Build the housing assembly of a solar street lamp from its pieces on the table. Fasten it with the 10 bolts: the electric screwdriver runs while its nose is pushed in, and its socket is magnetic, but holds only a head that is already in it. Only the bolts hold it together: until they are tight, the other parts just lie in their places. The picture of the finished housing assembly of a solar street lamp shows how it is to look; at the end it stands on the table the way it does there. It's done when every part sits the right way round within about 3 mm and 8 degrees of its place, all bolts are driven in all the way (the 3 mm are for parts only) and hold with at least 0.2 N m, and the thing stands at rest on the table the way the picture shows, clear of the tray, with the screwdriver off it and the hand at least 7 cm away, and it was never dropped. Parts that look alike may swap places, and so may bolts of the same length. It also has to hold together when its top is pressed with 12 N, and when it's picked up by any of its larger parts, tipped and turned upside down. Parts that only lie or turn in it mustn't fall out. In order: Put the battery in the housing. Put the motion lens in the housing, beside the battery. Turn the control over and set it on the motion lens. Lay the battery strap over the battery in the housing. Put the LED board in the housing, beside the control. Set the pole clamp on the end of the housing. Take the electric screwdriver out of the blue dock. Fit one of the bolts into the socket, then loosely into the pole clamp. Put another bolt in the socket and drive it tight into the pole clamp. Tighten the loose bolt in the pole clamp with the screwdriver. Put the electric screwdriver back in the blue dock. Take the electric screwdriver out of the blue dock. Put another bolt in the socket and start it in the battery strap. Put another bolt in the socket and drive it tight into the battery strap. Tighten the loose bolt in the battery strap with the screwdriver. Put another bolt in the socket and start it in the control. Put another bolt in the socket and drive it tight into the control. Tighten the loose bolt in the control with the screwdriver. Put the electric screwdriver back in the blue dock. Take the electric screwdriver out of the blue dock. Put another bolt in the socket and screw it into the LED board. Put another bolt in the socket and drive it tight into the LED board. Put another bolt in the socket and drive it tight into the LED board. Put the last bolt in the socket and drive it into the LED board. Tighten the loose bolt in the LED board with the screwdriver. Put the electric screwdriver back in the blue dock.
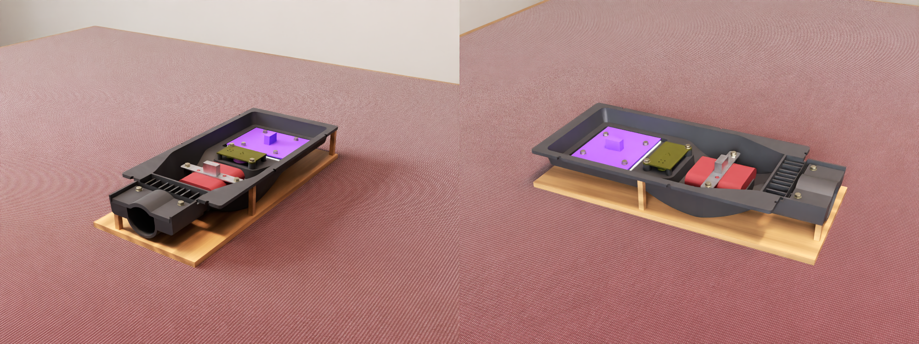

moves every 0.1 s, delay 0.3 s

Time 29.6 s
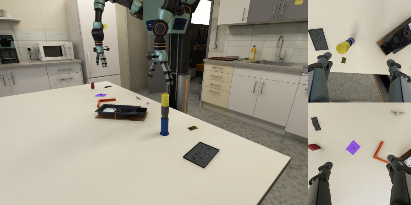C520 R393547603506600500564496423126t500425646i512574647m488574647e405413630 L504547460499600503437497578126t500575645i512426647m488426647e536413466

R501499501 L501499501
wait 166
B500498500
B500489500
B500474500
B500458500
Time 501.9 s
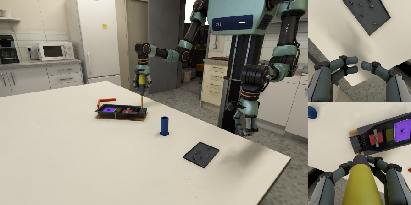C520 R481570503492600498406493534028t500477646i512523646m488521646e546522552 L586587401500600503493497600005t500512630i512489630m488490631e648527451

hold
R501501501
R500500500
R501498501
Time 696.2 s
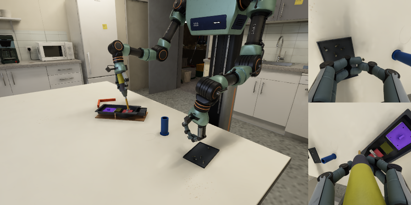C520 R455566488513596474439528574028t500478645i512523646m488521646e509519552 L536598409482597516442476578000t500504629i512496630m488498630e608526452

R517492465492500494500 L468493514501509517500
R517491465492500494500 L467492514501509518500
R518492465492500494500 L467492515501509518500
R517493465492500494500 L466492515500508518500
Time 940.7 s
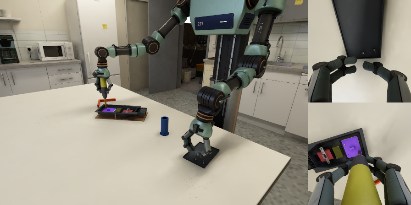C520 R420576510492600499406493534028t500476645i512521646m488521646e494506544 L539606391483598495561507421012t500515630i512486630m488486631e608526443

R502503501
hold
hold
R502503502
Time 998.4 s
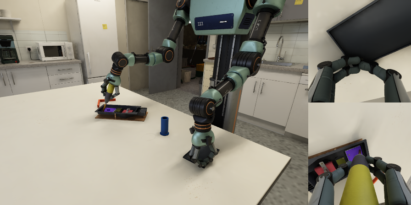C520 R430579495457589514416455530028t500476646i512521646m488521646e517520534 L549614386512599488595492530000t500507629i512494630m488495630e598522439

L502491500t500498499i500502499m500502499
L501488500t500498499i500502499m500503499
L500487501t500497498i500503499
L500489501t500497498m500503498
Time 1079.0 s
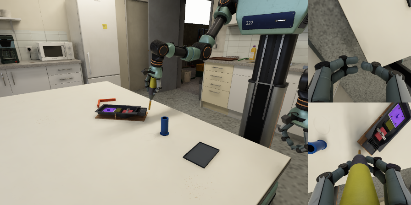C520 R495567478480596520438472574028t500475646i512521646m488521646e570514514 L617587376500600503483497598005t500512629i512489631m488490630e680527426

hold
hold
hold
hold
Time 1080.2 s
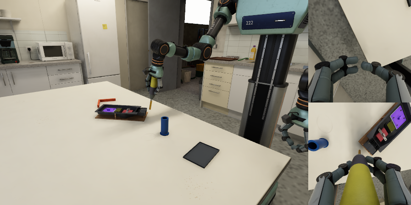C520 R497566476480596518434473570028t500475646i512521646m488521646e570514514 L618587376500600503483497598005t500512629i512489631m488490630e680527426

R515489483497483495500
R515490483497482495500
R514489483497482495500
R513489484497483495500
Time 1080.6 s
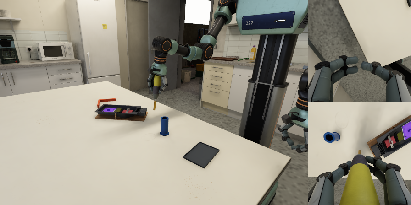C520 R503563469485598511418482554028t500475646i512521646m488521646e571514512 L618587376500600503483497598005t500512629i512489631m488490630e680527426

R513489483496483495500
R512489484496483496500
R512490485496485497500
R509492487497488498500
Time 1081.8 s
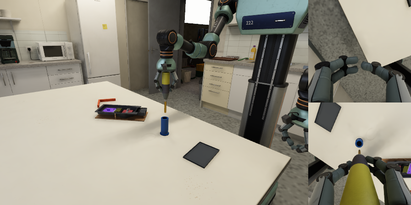C520 R514557451496600496400496509028t500476646i512521646m488521646e574511503 L618587376500600503483497598005t500512629i512489631m488490630e680527426

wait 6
R500498493
R499499483500499501500
R499505480
R500514485
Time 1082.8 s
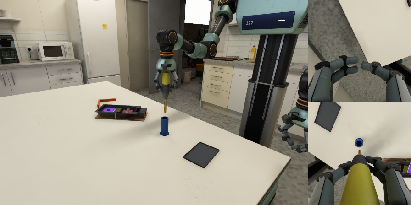C520 R514557452496600496401496509028t500476646i512521646m488521646e574511503 L618587376500600503483497598005t500512629i512489631m488490630e680527426

R500523492
R500526498m500484494
R501529502
R502529502
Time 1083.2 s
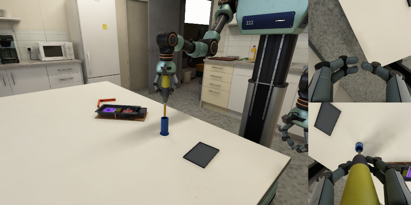C520 R513560445495600496400496508028t500476646i512521646m488521646e573508499 L618587376500600503483497598005t500512629i512489631m488490630e680527426

R502526501
R502520501
R501513501
R501508501
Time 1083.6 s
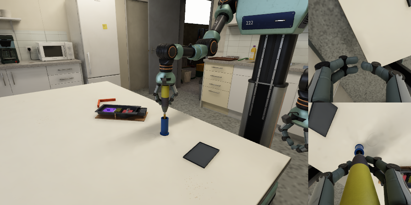C520 R513572444495600496400496508028t500476646i512521646m488521646e573508499 L618587376500600503483497598005t500512629i512489631m488490630e680527426

R501505501
R501505501
R501504501
hold
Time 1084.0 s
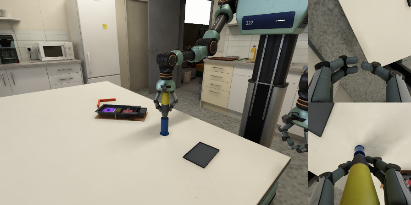C520 R513579444495600496400496508028t500476646i512521646m488521646e572507498 L618587376500600503483497598005t500512629i512489631m488490630e680527426

hold
hold
hold
hold
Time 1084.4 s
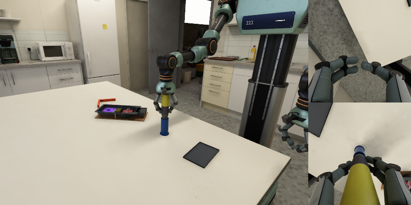C520 R513582444495600496400495508028t500476646i512521646m488521646e571507498 L618587376500600503483497598005t500512629i512489631m488490630e680527426

R501500501t500519493i500485495m500488496
Rt500507498i500495499m500496499
Rt500499500i500501500m500501500
Rt500498500i500502500m500502500
Rt500497500i500503500m500503500
Rt500496500i500504500m500504500
Rt500488500i500513500m500513500
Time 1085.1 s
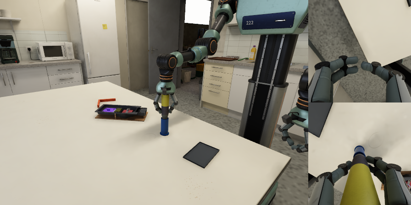C520 R513582444495600496400495508031t500474646i512522646m488522646e571507498 L618587376500600503483497598005t500512629i512489631m488490630e680527426

Rt500484499i500518500m500518500
hold
Rt500493500m500509500
hold
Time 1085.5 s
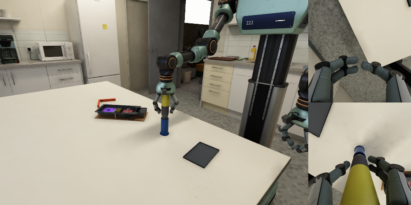C520 R513582444495600496400495508048t500466646i512531646m488531647e571507498 L618587376500600503483497598005t500512629i512489631m488490630e680527426

hold
R501498502
R502494508
R503491515
R503493527
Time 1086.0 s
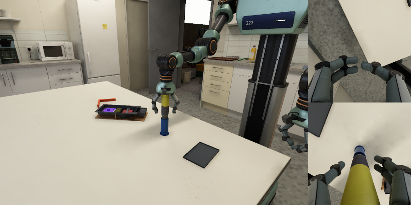C520 R513582444495600496400495508069t500456646i512542646m488542647e571507498 L618587376500600503483497598005t500512629i512489631m488490630e680527426

R503497535
R504500536
R504500529
R502500521
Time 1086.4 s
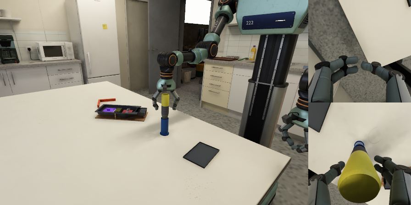C520 R514580449495600496400495509070t500456646i512542646m488542647e574511503 L618587376500600503483497598005t500512629i512489631m488490630e680527426

R502499514
R501499507
hold
hold
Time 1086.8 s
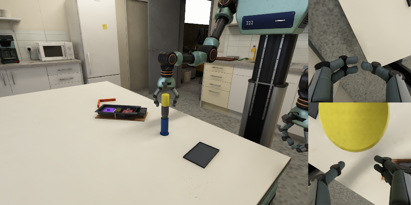C520 R515580461495600496400495508070t500456646i512542646m488542647e578518513 L618587376500600503483497598005t500512629i512489631m488490630e680527426

hold
hold
hold
hold
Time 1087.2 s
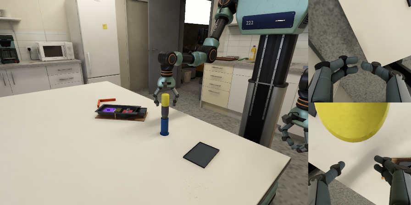C520 R515580463495600496400495508070t500456646i512542646m488542647e578518514 L618587376500600503483497598005t500512629i512489631m488490630e680527426

hold
hold
hold
hold
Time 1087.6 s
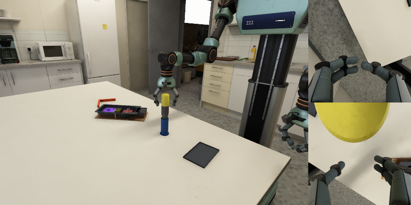C520 R515580463495600496400495508070t500456646i512542646m488542647e578518514 L618587376500600503483497598005t500512629i512489631m488490630e680527426

hold
hold
hold
hold
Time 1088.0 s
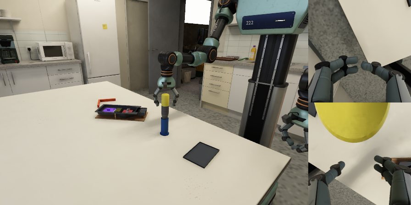C520 R515580463495600496400495508070t500456646i512542646m488542647e578518514 L618587376500600503483497598005t500512629i512489631m488490630e680527426

done
